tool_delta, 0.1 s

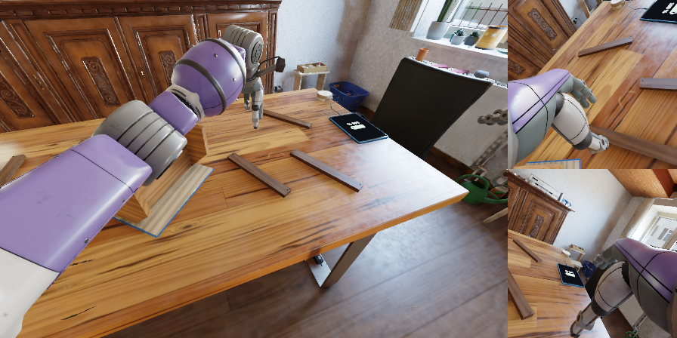R 425 214 285, -3 85 53, 16 -52 84, 96, tips 15 -12 123, 21 106 124, 4 106 125, -13 107 122. L 9 305 555, 5 99 -15, -8 -14 -99, 61, tips 15 -9 125, 24 -85 126, 6 -85 126, -10 -40 66. Base. Head 11 43. Camera 516, 0 68 73, 100 0 0

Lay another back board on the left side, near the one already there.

R500500500500500500500t500500500i500500500m500500500r500500500 L513500530502497524501t500500500i500500500m500500500r500500500 E499500
